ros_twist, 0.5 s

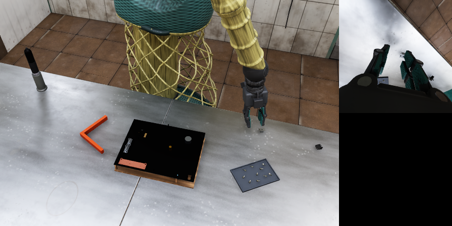R 631 -259 823, 20 0 -98, 69 72 13, 40. Base. Camera 947 -1116 1762, -46 51 -73, 75 66 0

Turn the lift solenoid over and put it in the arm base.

twist: {linear: {x: 0.012, y: 0.002, z: -0.002}, angular: {x: 0.21, y: -0.02, z: -0.67}}
gripper: {position: 0.040}
cmd_vel: {linear: {x: 0.000, y: 0.000}, angular: {z: 0.000}}
